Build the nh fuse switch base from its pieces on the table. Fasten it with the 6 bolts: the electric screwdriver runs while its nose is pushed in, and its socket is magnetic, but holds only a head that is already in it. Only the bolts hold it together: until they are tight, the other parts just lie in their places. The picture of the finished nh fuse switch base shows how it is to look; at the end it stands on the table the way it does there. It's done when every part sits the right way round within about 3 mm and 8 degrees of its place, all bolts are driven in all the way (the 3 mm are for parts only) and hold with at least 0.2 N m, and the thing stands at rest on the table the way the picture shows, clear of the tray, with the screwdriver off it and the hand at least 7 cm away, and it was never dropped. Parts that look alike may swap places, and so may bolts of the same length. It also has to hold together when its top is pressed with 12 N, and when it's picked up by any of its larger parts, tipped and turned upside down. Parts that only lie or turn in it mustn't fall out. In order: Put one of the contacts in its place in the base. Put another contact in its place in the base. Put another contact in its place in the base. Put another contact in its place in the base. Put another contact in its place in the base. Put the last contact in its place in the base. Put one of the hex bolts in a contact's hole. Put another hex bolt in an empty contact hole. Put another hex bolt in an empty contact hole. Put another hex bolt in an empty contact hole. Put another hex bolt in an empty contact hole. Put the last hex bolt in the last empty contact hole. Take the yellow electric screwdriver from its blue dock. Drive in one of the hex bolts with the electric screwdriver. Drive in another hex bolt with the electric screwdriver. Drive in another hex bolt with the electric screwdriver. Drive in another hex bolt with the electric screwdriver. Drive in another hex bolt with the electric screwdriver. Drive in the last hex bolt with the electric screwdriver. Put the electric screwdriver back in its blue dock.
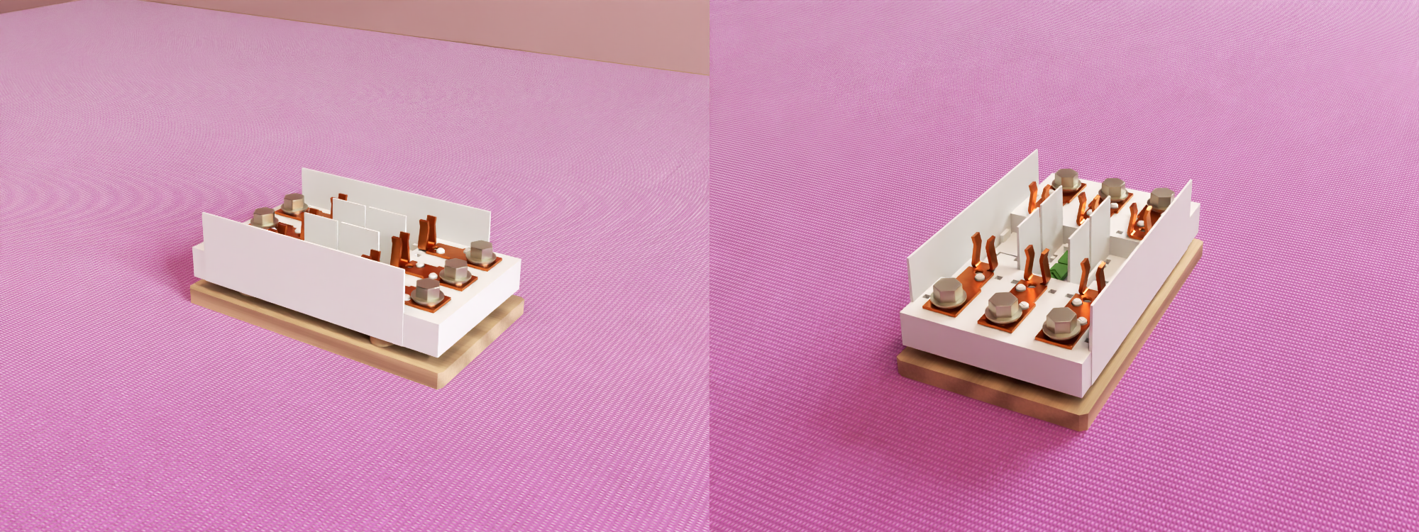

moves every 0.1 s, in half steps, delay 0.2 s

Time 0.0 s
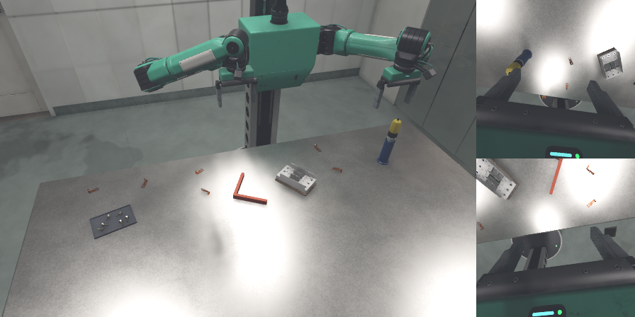C541 R504656505500600501403500475110e425641531 L636650492500600500403500475110e680634564

R500498502 L500498502
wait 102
B500498500
B500489500
B500477500
B500464500
B501452500
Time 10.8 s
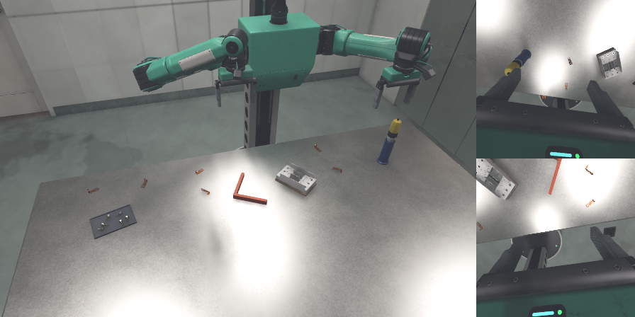C541 R503655505499600500403500475110e423641530 L635650492499600500403499475110e679634564

B501443500
L496498502 B500438500
B500435500
B501434501
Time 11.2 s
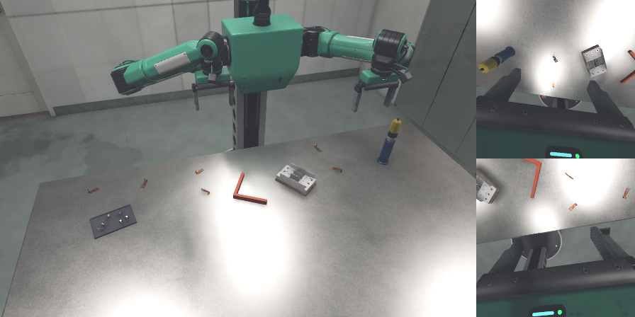C541 R482656499500600501403500475110e405641525 L613650486500600500403500475110e661634559

B501437500
B500443500
B500451500
B500461500
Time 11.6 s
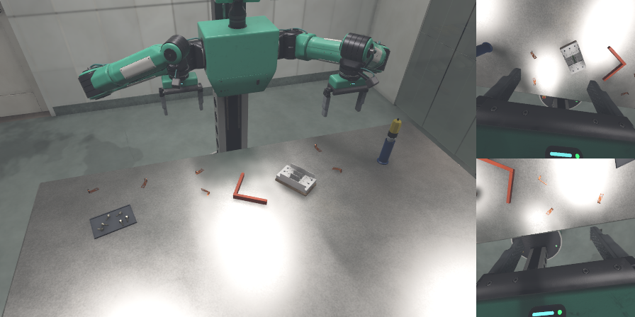C541 R456656492500600501403500475110e379641518 L587650479500600500403500475110e635634552

B500473500
B500486500
hold
hold
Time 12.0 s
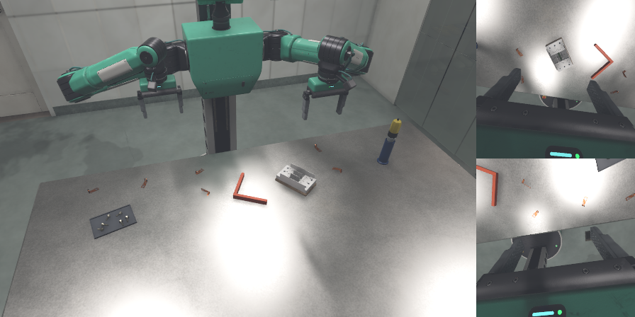C541 R441656488500600501403500475110e363641514 L573650476500600500403500475110e619634548

hold
hold
hold
hold
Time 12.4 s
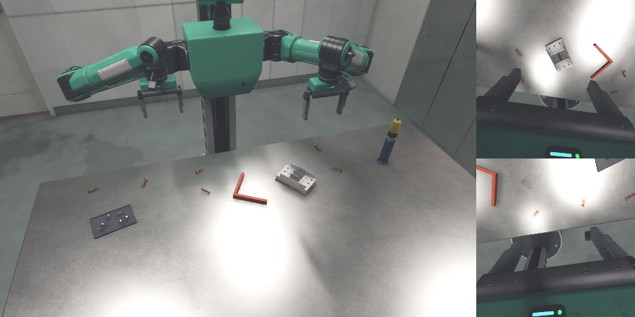C541 R442656488500600500403500475110e362641513 L574650476500600500403500475110e618634548

hold
hold
hold
hold
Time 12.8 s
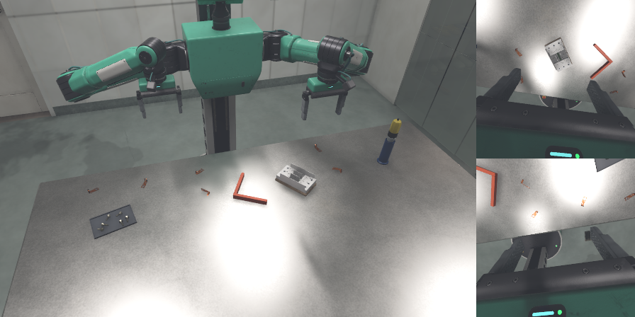C541 R442656488500600501403500475110e362641514 L573650476500600500403500475110e617634548

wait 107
L500498502500500500495
L504508506500504500500e504500504
L511522511500508500482e515496515
L523544518500516500500e530492532
L533564522500526500486e539488545
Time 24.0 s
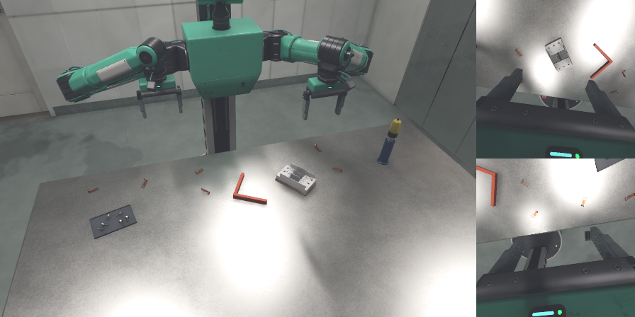C541 R441656488500600501403500475110e362641514 L574652476500600500403500477095e619634549

L540582527500532500500e543504549
L542586529500534502487
L538588531500532502500
L538588531500532500487
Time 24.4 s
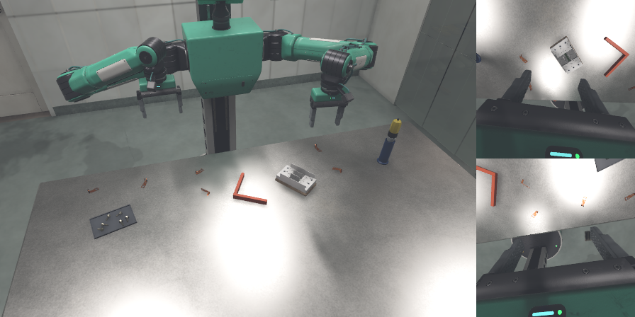C541 R442656488500600501403500475110e362641514 L581666480500600500400500495068e628635559

L538588531500534500500e530540538
L540588529500534500486
L540586529500532500500
L540586529500532500487
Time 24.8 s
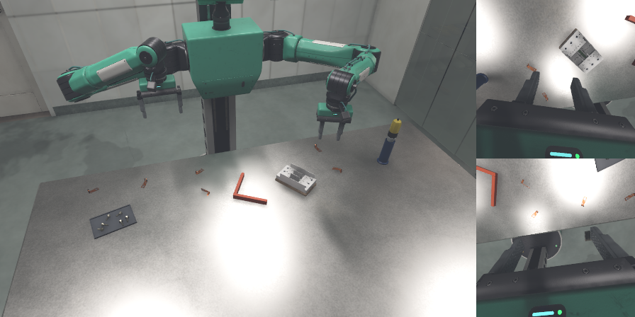C541 R442656488500600501403500475110e362642513 L589685486500600500402500519042e635644568

L540584529500534500500
L538586527500534500487e518530535
L536588526498532500500
L538586529498532500488
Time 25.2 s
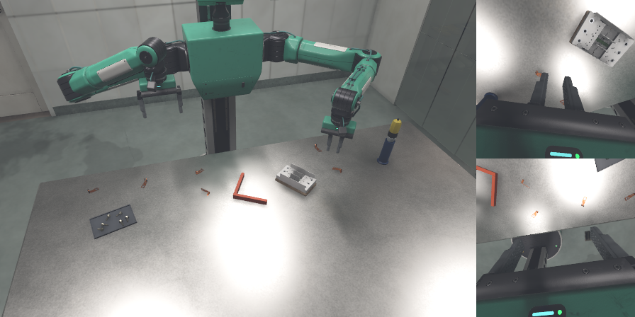C541 R442656488500600501403500475110e362642513 L596701491500600501408500539025e638650574

L536584528500530500500
L531578524500528500500
L523562518500520500500
L511542511500512500500
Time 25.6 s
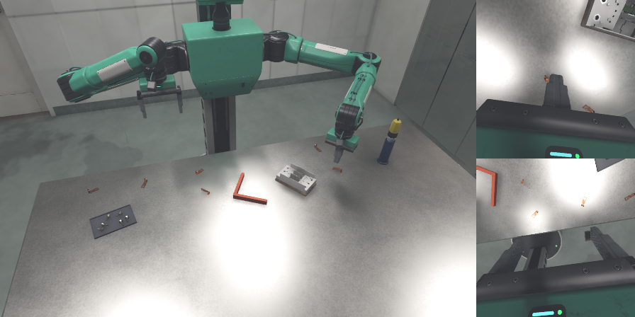C541 R442656488500600500403500475110e362642513 L604719496499600500420499560000e642657581

L506522504
hold
hold
hold
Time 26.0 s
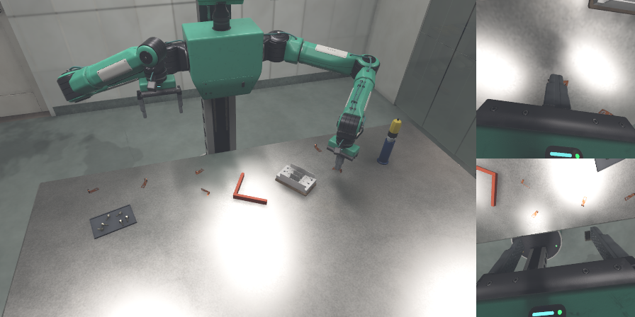C541 R442656488500600500403500475110e362642513 L607730498499600500426499568000e642660584

hold
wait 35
L500502502
L502510502498496500500
L502520502e498502496
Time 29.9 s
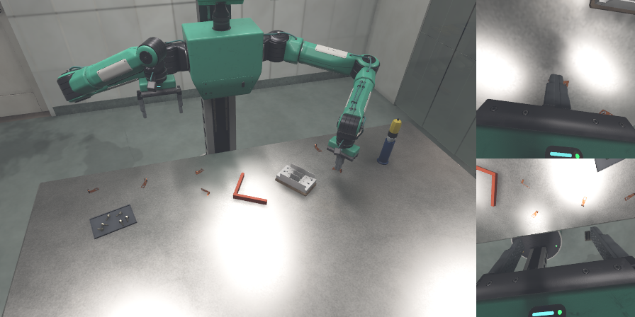C541 R442656488500600500403500475110e362642513 L607730498500600500426499567000e642660584

L504526502500496500500
L504522502
L506514506
L507502510498500500500
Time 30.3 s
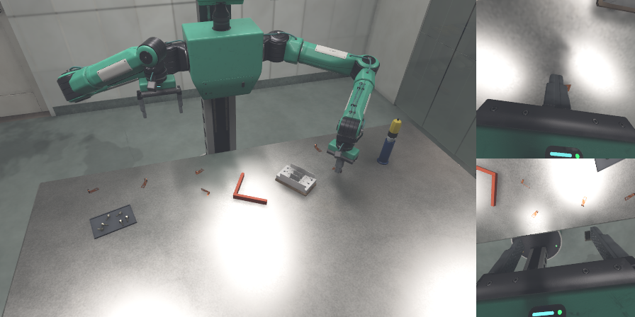C541 R442656488500600501403500475110e362642513 L608735499500600500424499565000e642661584

L507496512
L507496512
L505496508
L505496508
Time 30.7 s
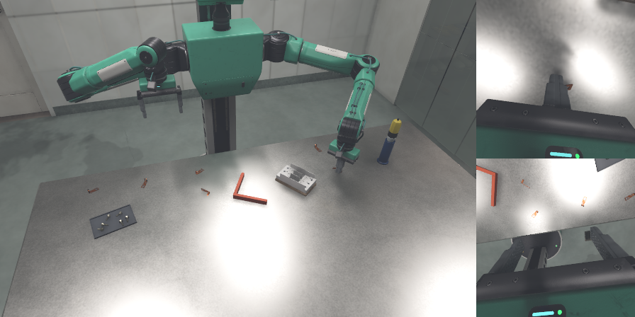C541 R442656488500600500403500475110e362642513 L610735501500600499424500565000e643661586

L505494508
L506492506
L502488502
L498486500
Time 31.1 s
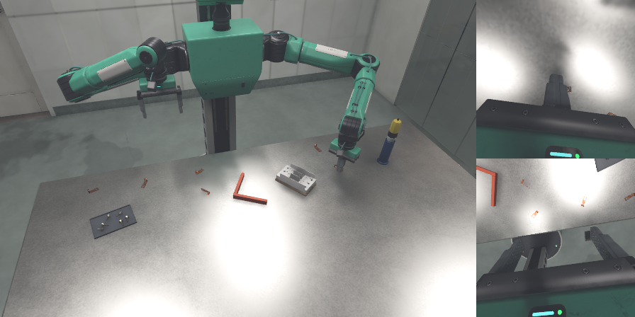C541 R442656488500600501403500475110e362642513 L611735502500600499424500565000e643661588

hold
L498494502
hold
hold
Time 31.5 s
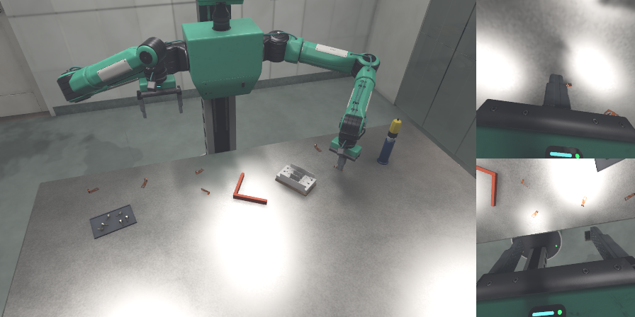C541 R442656488500600501403500475110e362642513 L611733502500600500424500565000e644660588

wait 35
L500492502504496498500
L502484502508492497500
L506476502519482491514
L510474503533468486509
L510476503539460479500
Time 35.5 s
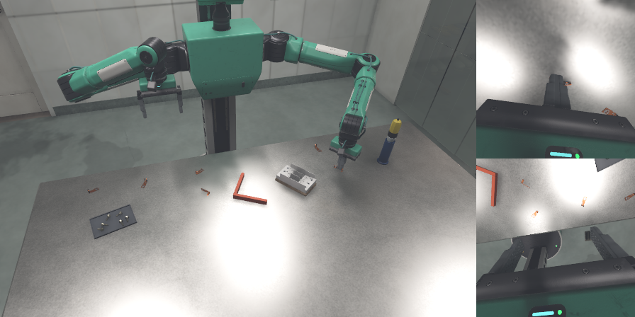C541 R442656488500600500403500475110e362642513 L611731502501600504422499562002e643659585

L508482503540460477500
L508492503531470478507
L506502502521482485500
L504508504509492493500
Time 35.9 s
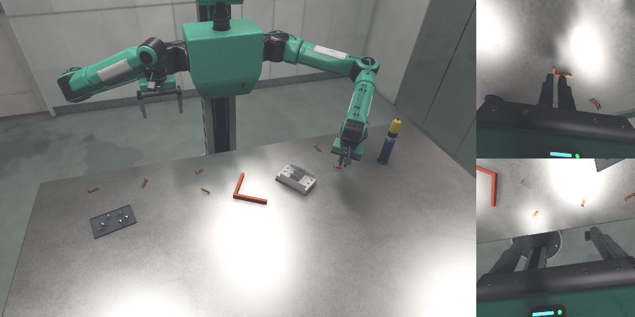C541 R442656488500600501403500475110e362642513 L613727502509595528409497541008e638659574

L502506504502496498500
L500500502
hold
hold
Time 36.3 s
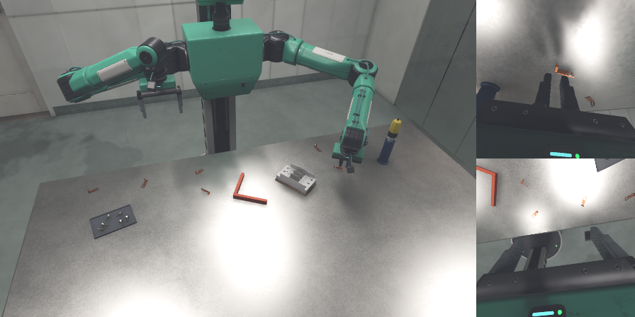C541 R442656488500600500403500475110e362642513 L614728503513591538405499532015e635659569

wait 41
L500506502500506500500e496496494
L500514504500512500500
L500520504500512498500
L498526504500510498500
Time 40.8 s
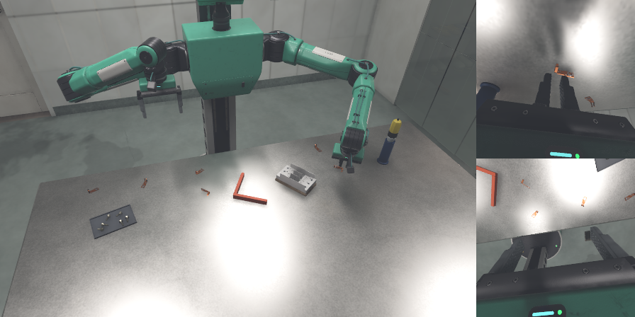C541 R442656488500600500403500475110e362641513 L614729502513591538406499534015e635659569

L498524502
L500520502
L502514504
L500510504
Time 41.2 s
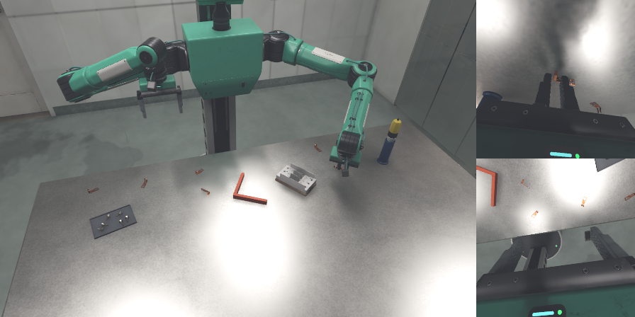C541 R442656488500600501403500475110e362641513 L614734503517591537409500540015e634661568

L500504502
hold
hold
L500498502500502500497
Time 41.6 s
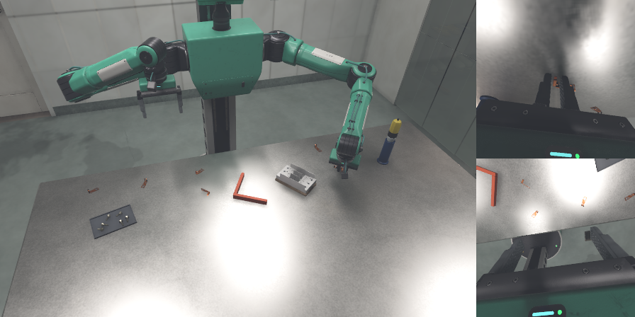C541 R442656488500600500403500475110e362641513 L614736503517591537408500540015e634662568

hold
L500498502500500500500
hold
hold
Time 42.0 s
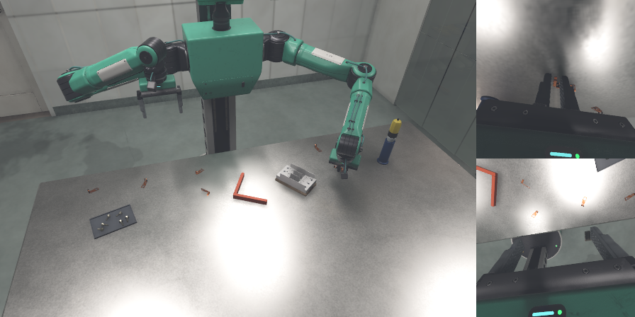C541 R442656488500600500403500475110e362641513 L614736503517591537409500541015e634662568

L500498502500500500497
hold
L500498502500500500497
hold
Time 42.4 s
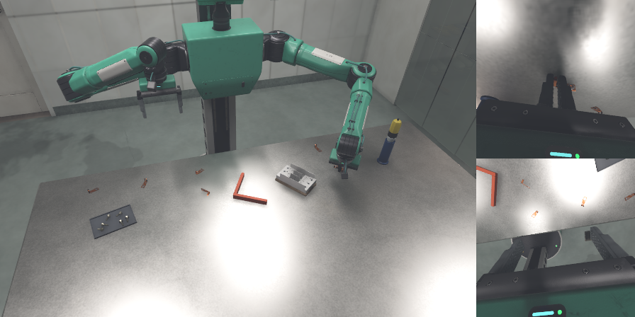C541 R442656488500600500403500475110e362641513 L614736503517591537409500541008e634662568

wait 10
L500494502
L498486500498500500500
L494472500492500503500
L488458497483500509500
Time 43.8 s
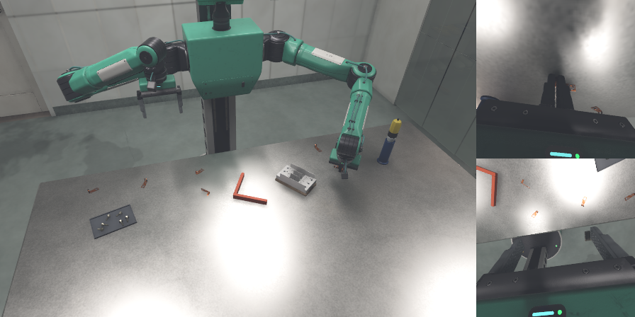C541 R442656488500600501403500475110e362641513 L614736503517591537409500541004e634662568

L480444495467500516500
L475440490455500521500
L471444488448500523500e537482579
L469456486446500525500
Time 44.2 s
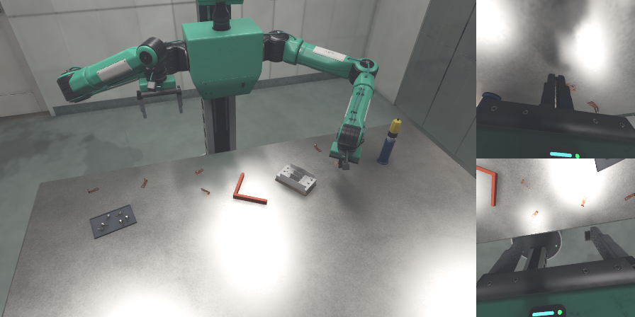C541 R442656488500600501403500475110e362641513 L612728502511596526409500541004e638659574

L467474486444500526500
L467494488444500526500
L467516488444500526500
L467534488444500526500
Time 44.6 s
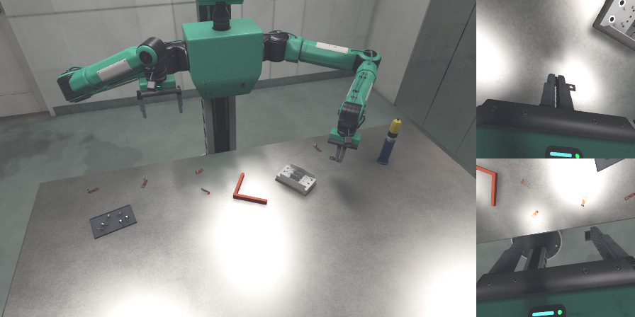C541 R442656488500600501403500475110e362642513 L604719498492598482409500541004e646658596

L469546488446500525500
L473550490453500521500
L480544495469500514500
L490534501484500507500
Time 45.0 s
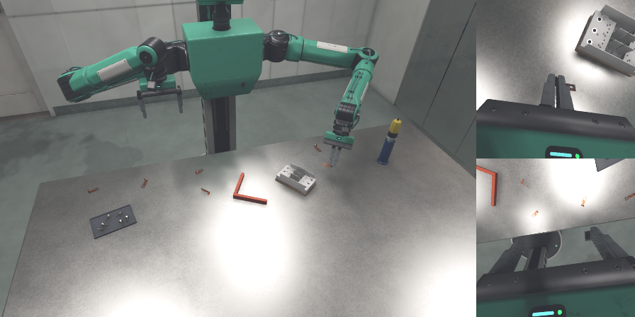C541 R442656488500600501403500475110e362642513 L599725496478584451409500541004e648662607

L496518502
L498508502498500502500
hold
hold
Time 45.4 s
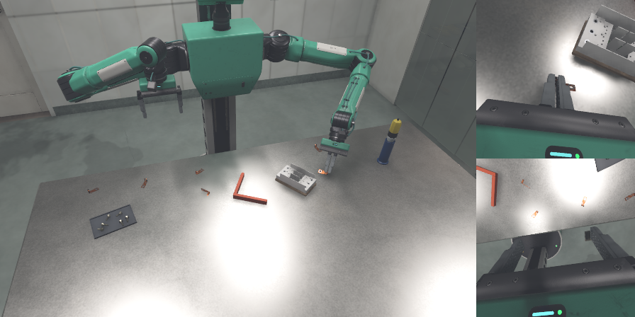C541 R442656488500600501403500475110e362642513 L596732495473574439409500541004e648665610

hold
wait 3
L500502502
L500506502
L500506502500500498500
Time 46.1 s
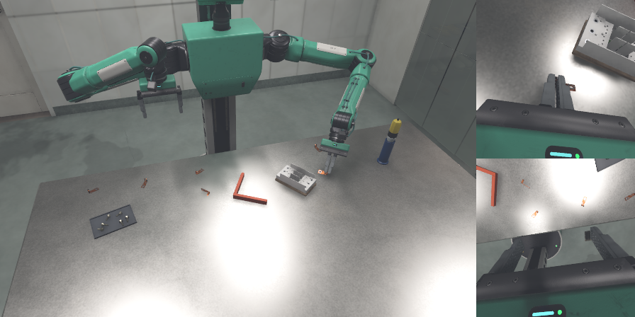C541 R442656488500600500403500475110e362642513 L596733495472574439409499541004e648665610

L500504502
L500502504
L502502506
L503502508e500492500
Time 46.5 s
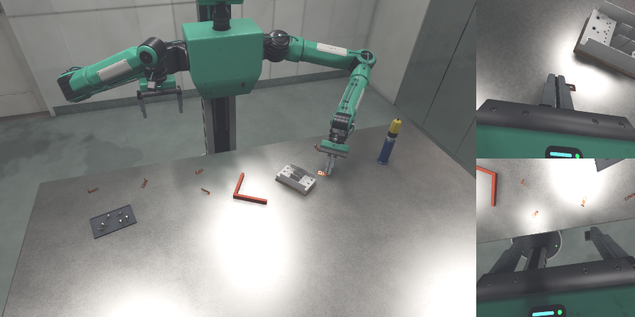C541 R442656488500600500403500475110e362642513 L596734495473574439409500541004e648666610

L503504510
L503506510
L501506508
L502506506502500500509
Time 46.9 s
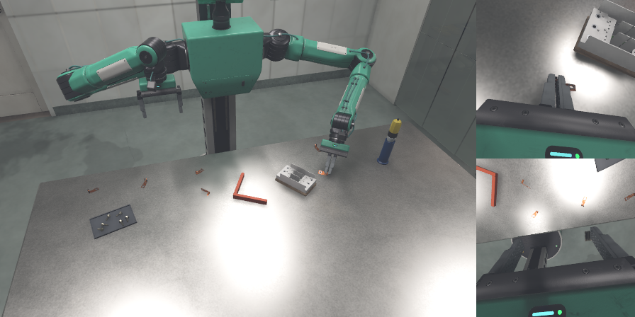C541 R442656488500600500403500475110e362641514 L597734496473574438409500541004e648664611

hold
L500504506
hold
hold
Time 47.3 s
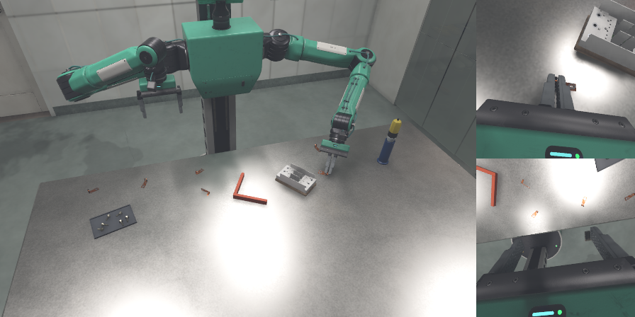C541 R442656488500600500403500475110e362641514 L597735496472574439409500541005e648665611

hold
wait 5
L498500502500500500515
L498500502500500500511
hold
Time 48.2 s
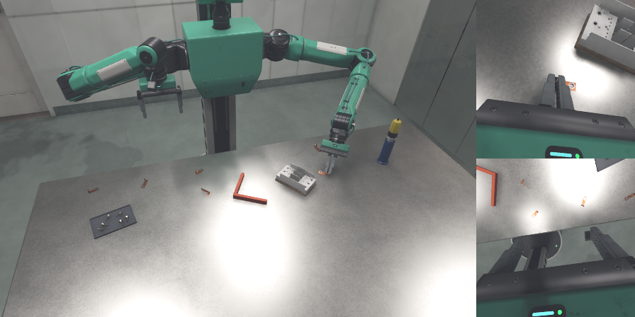C541 R442656488500600500403500475110e362641514 L597735497472574439409500541004e648665612

hold
L500496500502500498500
L500488500506500496500
L498480500514500493500
